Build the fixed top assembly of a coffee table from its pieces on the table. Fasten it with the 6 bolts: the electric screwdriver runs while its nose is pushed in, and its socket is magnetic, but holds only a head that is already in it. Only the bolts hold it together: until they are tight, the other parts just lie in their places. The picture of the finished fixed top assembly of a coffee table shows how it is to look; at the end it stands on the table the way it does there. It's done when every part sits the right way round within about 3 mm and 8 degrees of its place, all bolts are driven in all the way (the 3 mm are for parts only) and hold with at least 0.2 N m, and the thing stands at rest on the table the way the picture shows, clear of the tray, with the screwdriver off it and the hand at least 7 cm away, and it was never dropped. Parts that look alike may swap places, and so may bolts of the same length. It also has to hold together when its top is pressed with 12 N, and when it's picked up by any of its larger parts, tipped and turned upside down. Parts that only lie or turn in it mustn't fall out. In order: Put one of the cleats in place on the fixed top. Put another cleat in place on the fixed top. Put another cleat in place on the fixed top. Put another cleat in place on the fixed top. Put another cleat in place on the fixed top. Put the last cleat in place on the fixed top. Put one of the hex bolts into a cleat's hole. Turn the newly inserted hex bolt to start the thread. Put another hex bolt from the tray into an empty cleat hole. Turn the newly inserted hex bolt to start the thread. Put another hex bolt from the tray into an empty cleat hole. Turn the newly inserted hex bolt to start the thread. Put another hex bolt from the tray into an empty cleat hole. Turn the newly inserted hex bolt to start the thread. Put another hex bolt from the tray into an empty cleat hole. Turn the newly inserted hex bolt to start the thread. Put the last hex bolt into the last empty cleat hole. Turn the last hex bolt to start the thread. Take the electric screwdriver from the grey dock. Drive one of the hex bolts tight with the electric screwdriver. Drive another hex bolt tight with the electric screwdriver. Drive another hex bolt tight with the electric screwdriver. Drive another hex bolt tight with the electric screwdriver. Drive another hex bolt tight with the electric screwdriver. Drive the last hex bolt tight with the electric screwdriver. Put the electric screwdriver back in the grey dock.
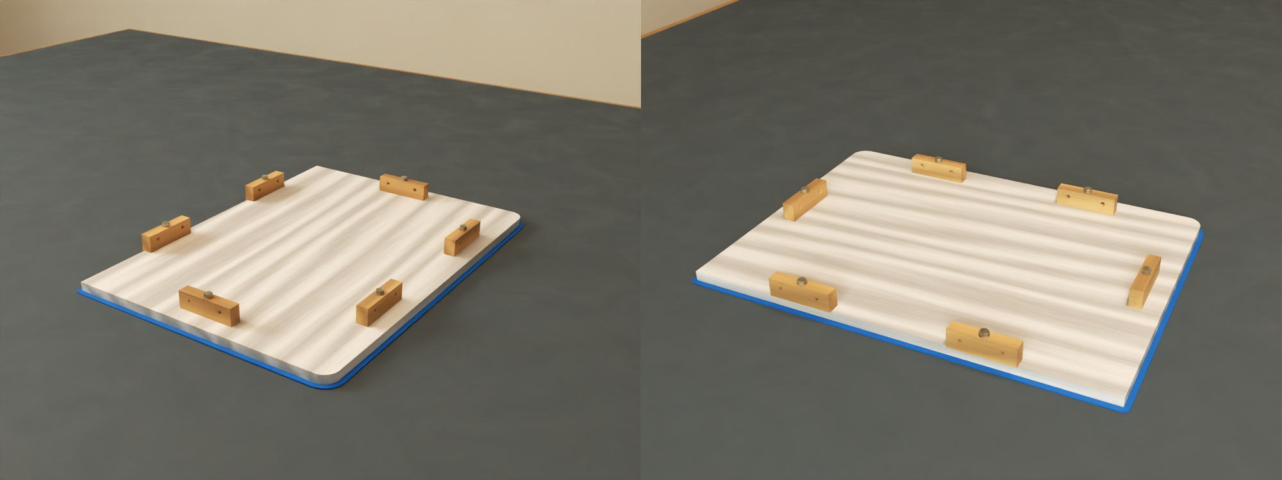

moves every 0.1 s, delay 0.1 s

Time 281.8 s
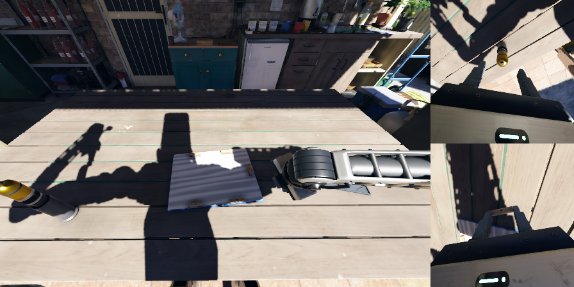C547 R546608310522590537542525413046e609545281 L386562284500600499572500430068e371538221 E501547

R450501518501494482500e425506556
R450501517501494483500
R451500518501494483500
R451500517500495483500e424501521
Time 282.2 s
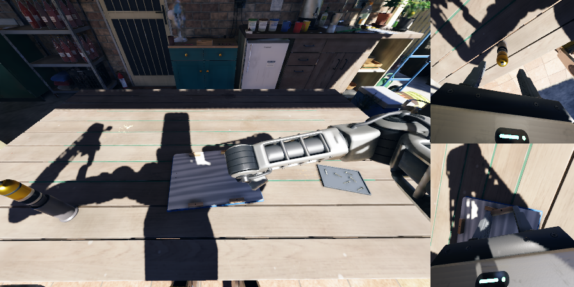C547 R527609317540583540553515416046e576548300 L386562284500600499572500430068e371538221 E501547

R454504515499495483500e425491514
R459507513499495485500e432490506
R472510510500497490500
R485512506500498495500
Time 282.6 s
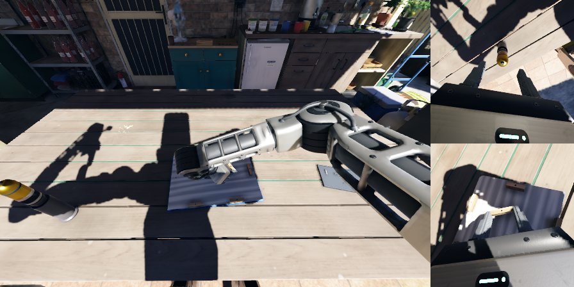C547 R511611323555572542559501419046e548546303 L386562284500600499572500430068e371538221 E501547

R494511503
R498509501
R500506500
R500504500
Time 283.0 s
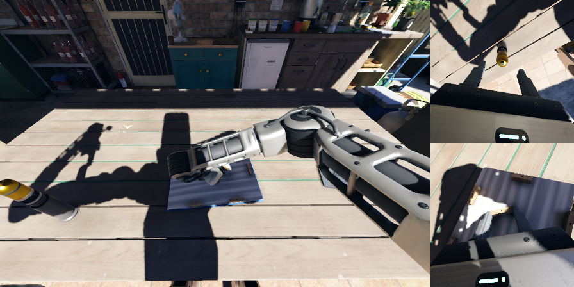C547 R509615324556571542560500420046e545548302 L386562284500600500572500430068e371538221 E501547

hold
hold
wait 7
R500502500500500500518
hold
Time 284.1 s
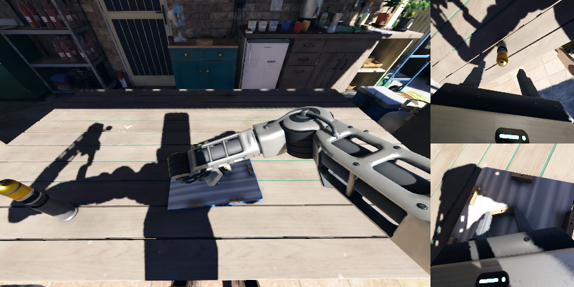C547 R509615324556571543560501420046e544549302 L386562284500600500572500430068e371538222 E501547

hold
R501501500499500501500
hold
R501501500498500502500
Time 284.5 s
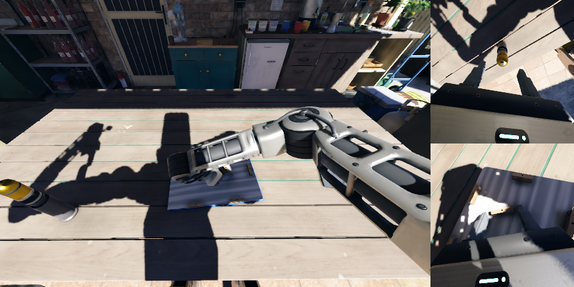C547 R509615324556571542560500420064e545548302 L386562284500600500572500430068e371538221 E501547

R501500500496500505500
R501499500492500511500
R502498501487500518500
R502497501483500523500
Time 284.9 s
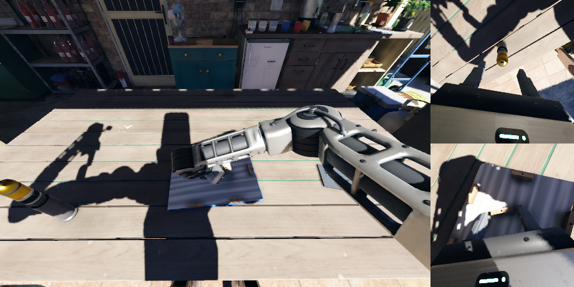C547 R509615324543584533560500420064e554547303 L386562284500600500572500430068e371538221 E501547

R501496500481500526500
R500495500481500525500
R500495500483500523500
R500496501488500517500
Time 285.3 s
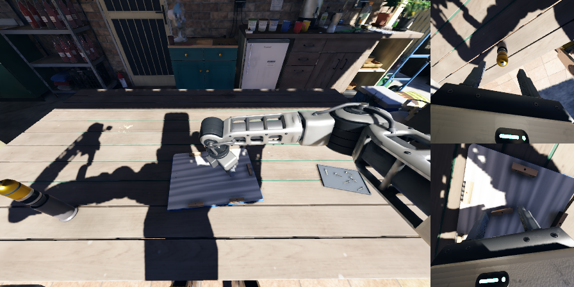C547 R509613324513599510560500420064e573548301 L386562284500600500572500430068e371538221 E501547

R500498501493500510500
R500499501497500504500
hold
R500500500
